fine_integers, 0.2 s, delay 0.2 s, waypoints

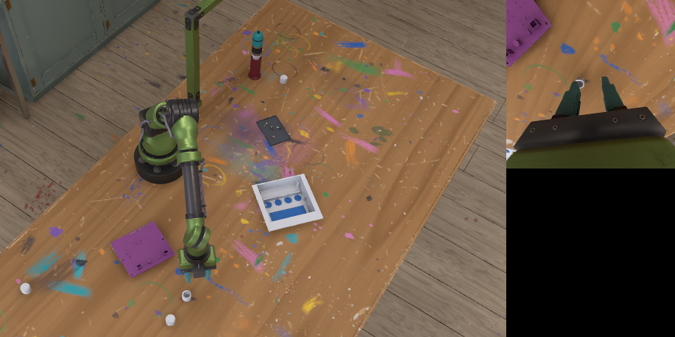R 365 -288 90, -1 0 -100, 72 69 0, 41. Camera 841 -889 1657, -29 51 -81, 83 56 6
36536,-28824,9005,-12267,-28820,-8,4091

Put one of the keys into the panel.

36254,-32848,5249,-13548,-28289,1,4091
